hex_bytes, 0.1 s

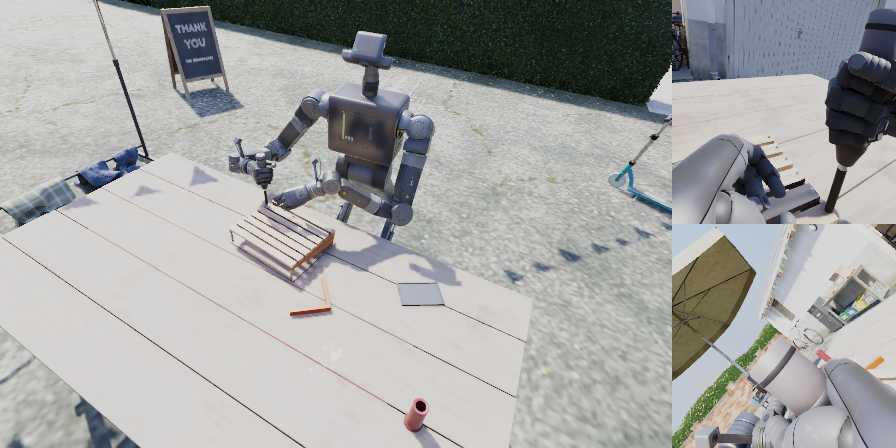R -177 704 1135, 100 -9 -4, -6 -14 -99, 0, tips 35 63 103, 20 36 70, 5 34 70, -9 30 66, -21 29 65. L -171 818 1098, -57 69 44, 72 16 68, 5, tips 17 -33 106, 18 -62 108, 6 -44 74, -10 -40 66, -21 -39 59. Base. Camera 948, 3 65 76, 100 -5 0

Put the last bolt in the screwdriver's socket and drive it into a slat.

800800800800800800FFF800800800800800800800800800800800800800800800800800800800800800F38800800800800800800800800800800800800800800800800800800
